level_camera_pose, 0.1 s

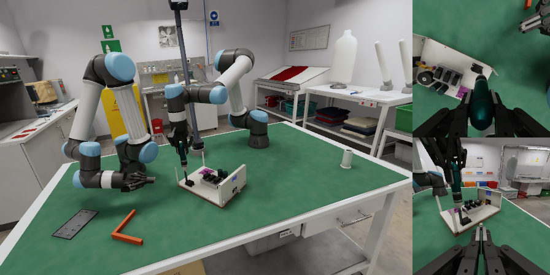R -291 485 730, 97 19 12, 12 0 -99, 2. L -146 396 831, 0 100 0, -96 0 27, 30. Camera 1360, -3 38 92, 100 8 0
R427621433597519512512500401002 L463599458500600500404500527030

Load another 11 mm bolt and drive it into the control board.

R428621433597519512512500401000 L463600458500600499404500528020
